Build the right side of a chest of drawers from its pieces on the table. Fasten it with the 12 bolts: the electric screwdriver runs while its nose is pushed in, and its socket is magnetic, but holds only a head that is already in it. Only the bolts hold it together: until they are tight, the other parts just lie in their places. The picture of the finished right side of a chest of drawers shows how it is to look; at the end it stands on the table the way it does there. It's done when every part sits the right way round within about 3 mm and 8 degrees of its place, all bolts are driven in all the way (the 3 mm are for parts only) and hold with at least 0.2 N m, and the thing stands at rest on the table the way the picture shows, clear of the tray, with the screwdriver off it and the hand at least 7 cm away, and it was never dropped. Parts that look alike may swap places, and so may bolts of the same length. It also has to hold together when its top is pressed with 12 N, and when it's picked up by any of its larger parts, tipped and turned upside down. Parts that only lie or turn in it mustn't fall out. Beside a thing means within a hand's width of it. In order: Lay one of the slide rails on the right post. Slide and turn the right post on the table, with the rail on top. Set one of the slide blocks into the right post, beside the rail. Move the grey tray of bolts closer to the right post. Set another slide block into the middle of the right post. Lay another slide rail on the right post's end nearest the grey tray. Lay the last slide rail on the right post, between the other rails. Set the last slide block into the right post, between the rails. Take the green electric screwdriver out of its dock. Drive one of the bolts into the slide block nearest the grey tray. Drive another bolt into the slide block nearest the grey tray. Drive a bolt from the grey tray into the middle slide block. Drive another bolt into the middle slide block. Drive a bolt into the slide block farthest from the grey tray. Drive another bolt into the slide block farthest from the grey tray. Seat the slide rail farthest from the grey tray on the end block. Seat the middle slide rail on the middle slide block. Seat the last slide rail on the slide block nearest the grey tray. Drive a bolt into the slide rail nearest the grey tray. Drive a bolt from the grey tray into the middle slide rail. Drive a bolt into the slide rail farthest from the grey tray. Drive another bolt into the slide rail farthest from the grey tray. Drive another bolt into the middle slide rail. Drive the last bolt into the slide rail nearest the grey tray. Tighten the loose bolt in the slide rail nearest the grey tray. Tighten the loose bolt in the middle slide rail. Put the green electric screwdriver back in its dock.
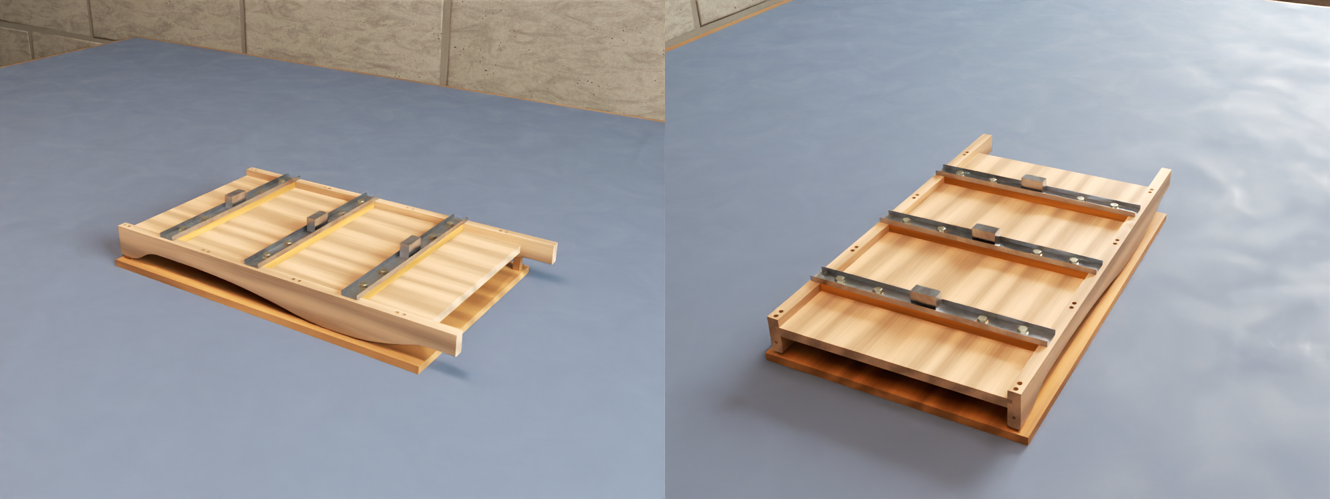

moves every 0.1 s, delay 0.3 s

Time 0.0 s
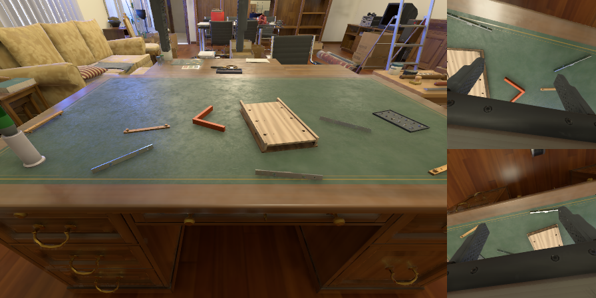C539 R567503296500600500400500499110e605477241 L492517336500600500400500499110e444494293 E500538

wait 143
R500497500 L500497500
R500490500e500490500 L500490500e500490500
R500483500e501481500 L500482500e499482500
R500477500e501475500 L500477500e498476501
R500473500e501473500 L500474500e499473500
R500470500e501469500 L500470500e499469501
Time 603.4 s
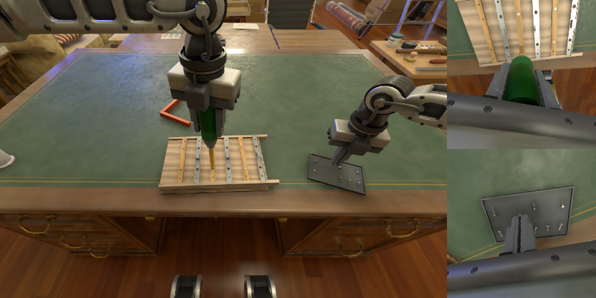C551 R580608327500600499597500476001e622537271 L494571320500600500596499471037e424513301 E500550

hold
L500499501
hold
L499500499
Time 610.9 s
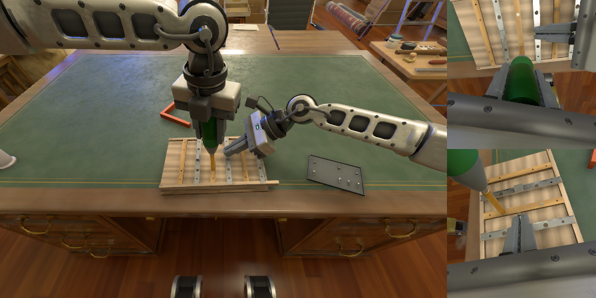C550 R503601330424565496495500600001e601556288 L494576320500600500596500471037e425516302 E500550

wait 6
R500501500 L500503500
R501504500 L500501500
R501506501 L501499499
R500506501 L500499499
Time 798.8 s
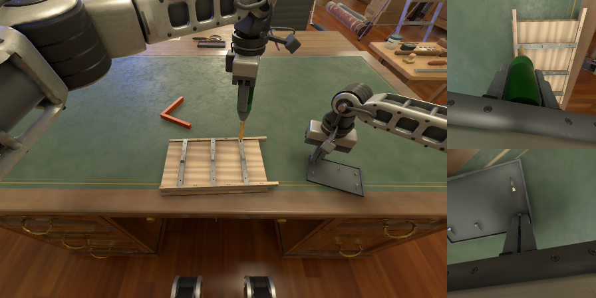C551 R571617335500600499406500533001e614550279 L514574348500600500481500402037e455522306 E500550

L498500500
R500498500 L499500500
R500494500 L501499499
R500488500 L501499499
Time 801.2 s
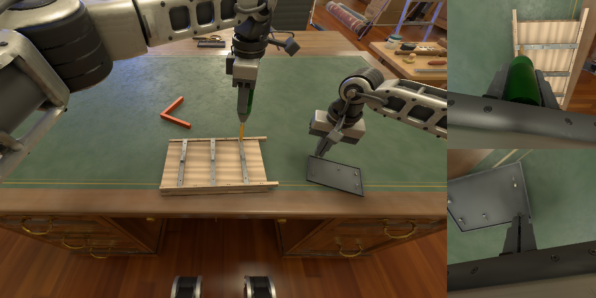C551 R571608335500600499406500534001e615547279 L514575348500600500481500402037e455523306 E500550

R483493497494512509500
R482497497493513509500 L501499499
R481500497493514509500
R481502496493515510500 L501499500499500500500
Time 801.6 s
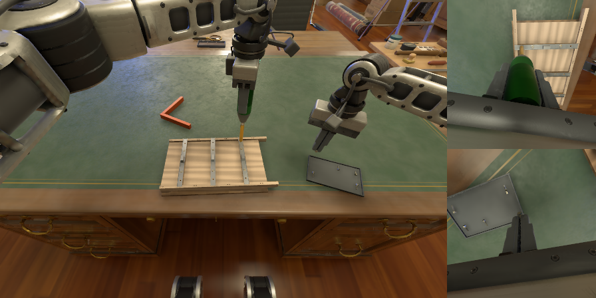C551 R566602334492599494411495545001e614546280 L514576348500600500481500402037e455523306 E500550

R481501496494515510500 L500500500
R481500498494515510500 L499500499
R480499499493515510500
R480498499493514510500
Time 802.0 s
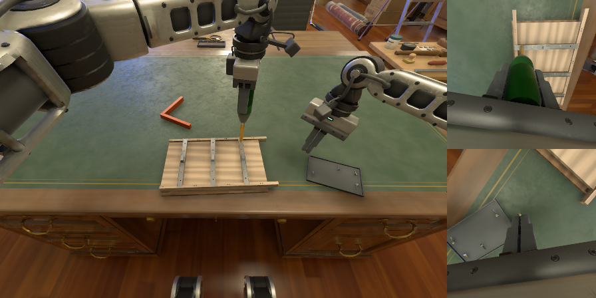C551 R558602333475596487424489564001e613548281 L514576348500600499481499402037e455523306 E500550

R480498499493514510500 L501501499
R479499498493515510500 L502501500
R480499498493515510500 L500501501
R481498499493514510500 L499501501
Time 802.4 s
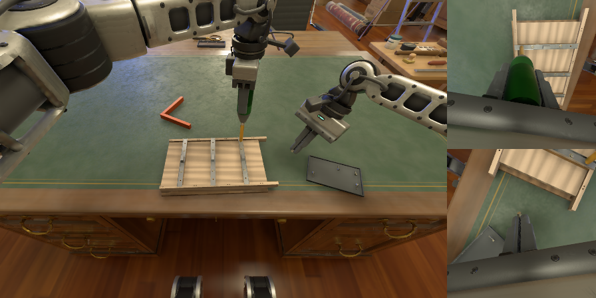C551 R549601332458590484442487580001e612550281 L514576348500600500481500402037e455523306 E500550

R482497500493514510500 L498501500
R481498500493514510500 L499501498
R481498500493515510500
R481498501493515510500 L500501500
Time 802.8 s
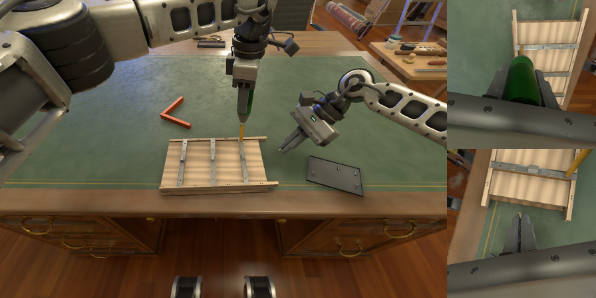C551 R540600331442580486463490592001e612554279 L514576348500600499481499402037e456523306 E500550

R483501501494513509500 L500502500
R485504500495510507500e501505497 L500503500
R487507500497507505500 L500504500
R489510501498504503500 L500504500
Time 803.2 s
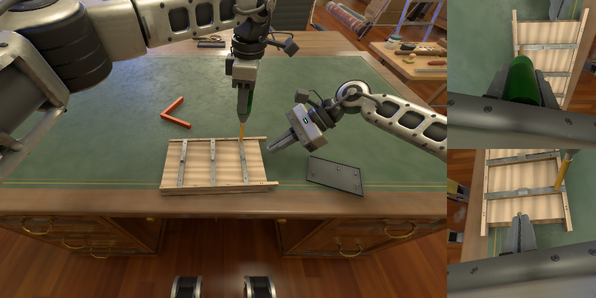C550 R532600331429570492485496599001e612557277 L514576348500600500481500402037e455523306 E500550

R491513500499502501500 L500505500
R493513500 L500505500
R496510499 L500505500
R498507500
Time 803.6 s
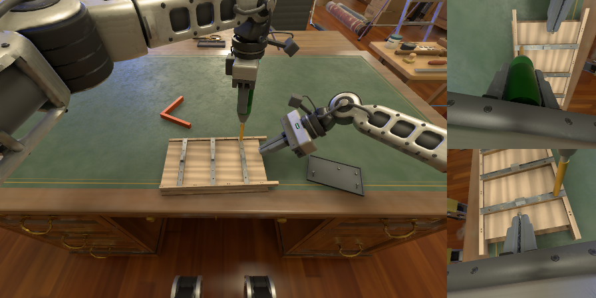C550 R526603332424564496494500600001e612559276 L514576348500600499481500402037e455523306 E500550

R499504500
hold
hold
R500500501
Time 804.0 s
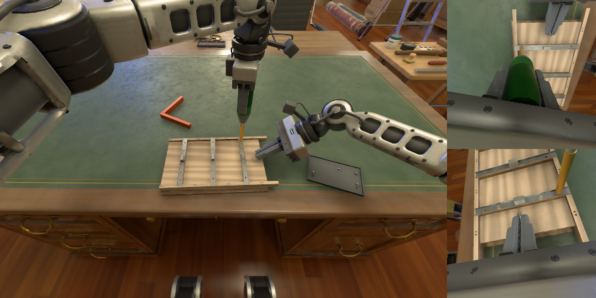C550 R525607331424565496495500600001e610561277 L514576348500600499481499402037e455523306 E500550

L500504500
hold
L500505500
hold
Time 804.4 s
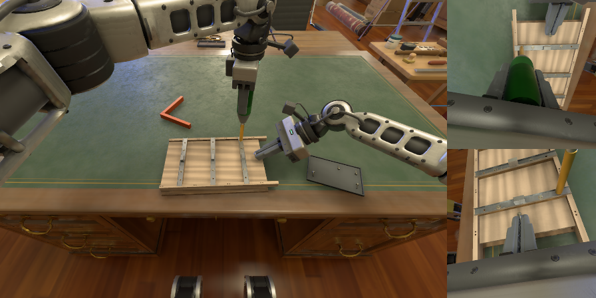C550 R525607331424565496495500600001e610561277 L514576348500600499481499402037e455523306 E500550

hold
hold
hold
hold
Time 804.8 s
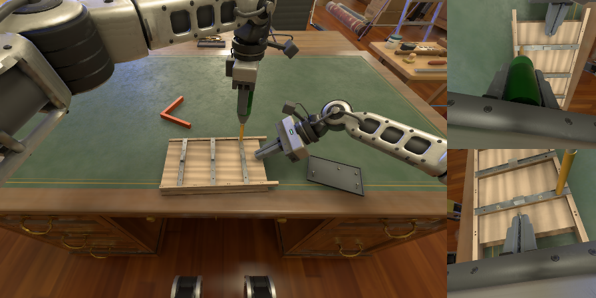C550 R525607331424565496495500600001e610561277 L514577348500600499481499402037e455524306 E500550

hold
L501504500
hold
L501505499
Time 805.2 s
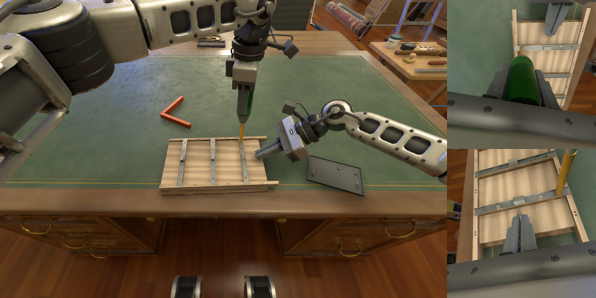C550 R525607331424565496495500600001e610561277 L514577348500600499481499402037e455524306 E500550

hold
L500504500
L500502500
L501500500
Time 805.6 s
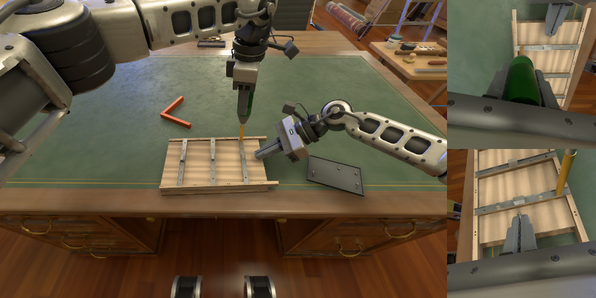C550 R525607331424565496495500600001e610561277 L514577348500600500481500402037e456524306 E500550

R500500500 L501499500
L501500500
L501500500
hold
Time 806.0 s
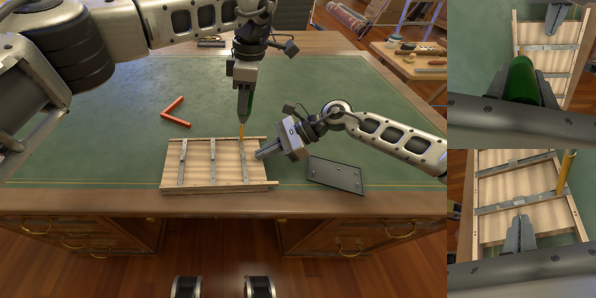C550 R525607331424565496495500600001e610561277 L514576348500600499481499402037e456523306 E500550

hold
hold
hold
hold
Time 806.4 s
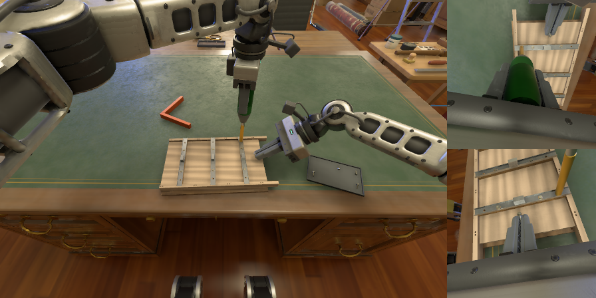C551 R525607331424565496495500600001e610561277 L514576348500600499481499402037e456523306 E500550

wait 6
R500501500
R500503500
R500505500
R499505500
R499503500
hold
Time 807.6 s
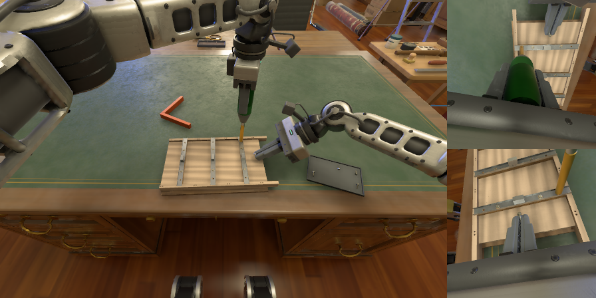C551 R525607331424565496495500600001e610562277 L514576348499600499481499402037e456523306 E500550

L500500500
L500497500
L499493500
L498488500
R501499499 L496482498
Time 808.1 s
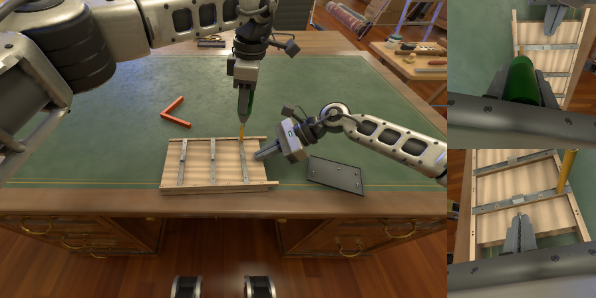C550 R524608331424565496495500600001e610562277 L514576348499600499481499402037e456523306 E500550

R502494499 L492479495
R500486499500500501500 L486475490
R496479500500499503500 L478475485
R492477500499498506500 L472476481
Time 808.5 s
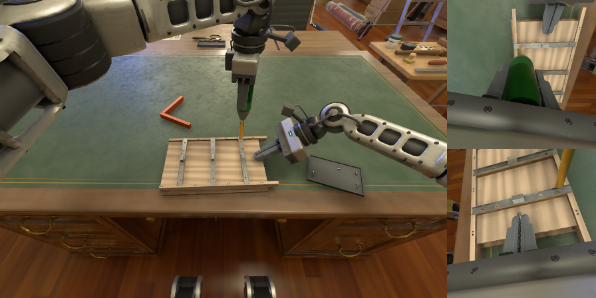C551 R525608331424565496495500600001e610562277 L513572347500600499481499402037e455521306 E500550

R484478500499498510500 L468477478e461485495
R478482500499497514500 L468479478
R473487500498496516500 L471482480
R471491501498496517500 L477486484
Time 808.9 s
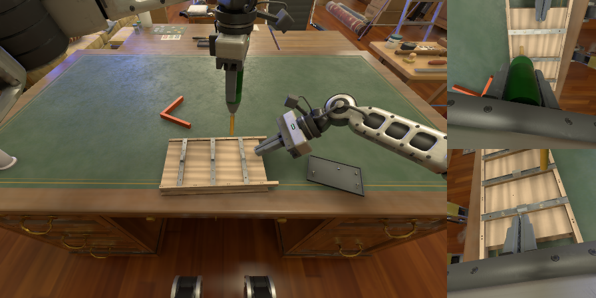C551 R523600331421561494493501600001e610560277 L505562341500600499481499402037e443516305 E500550

R469492500498496518500 L484489488
R469492499498496517500 L490493493
R471494499498497515500
R473496498498498512500
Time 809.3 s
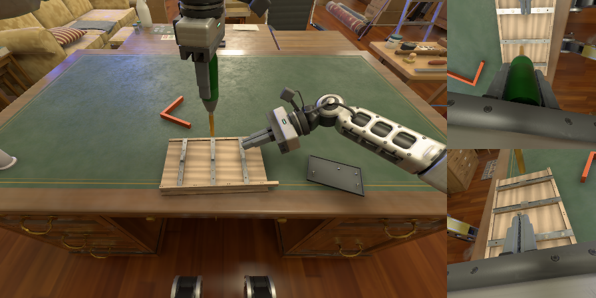C551 R512594331410542488488501599001e604567279 L493554333500600499481499402037e428511302 E500550

R476499498499498508500
R481500498500499504500
R487501498
R493501498
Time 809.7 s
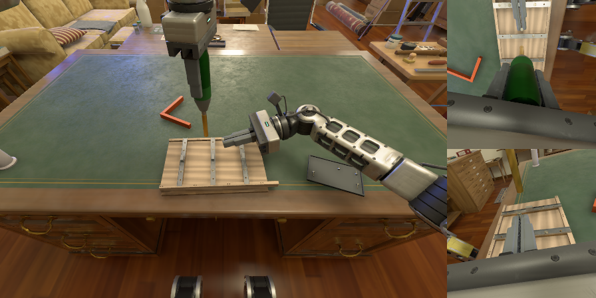C551 R499592330404520482482501598001e594575281 L490553331500600499481499402037e426511301 E500550

R497500499
hold
hold
hold
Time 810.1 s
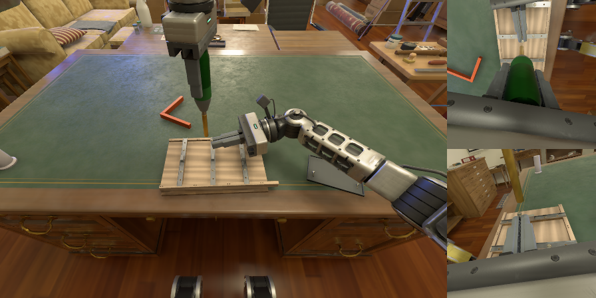C551 R493592329403516482481501598001e590577282 L490553331500600499481499402037e426511301 E500550

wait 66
L502499499
L505501498
L506502498
L506503498
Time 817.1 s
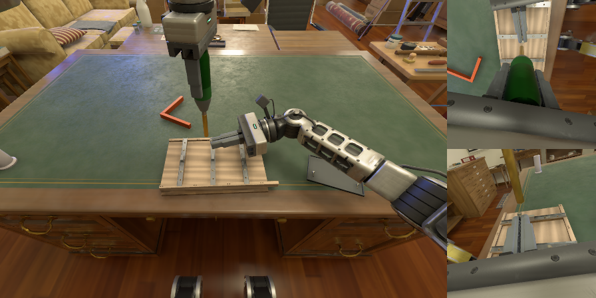C551 R493592329403517481481501598001e590577282 L490553331500600499481499402037e426511301 E500550

L504503498
L502503499
L501502500500495500500
L501501500500487500500
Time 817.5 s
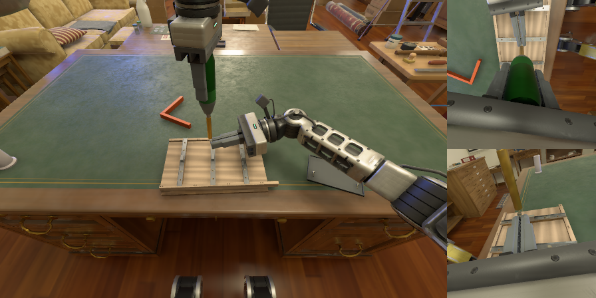C551 R493592329403517481481501598001e590577282 L493554330500600499481499402037e427511301 E500550

L500500499500482500500
L500500498500480500500
L500500499500480500500
L501500499500481500500
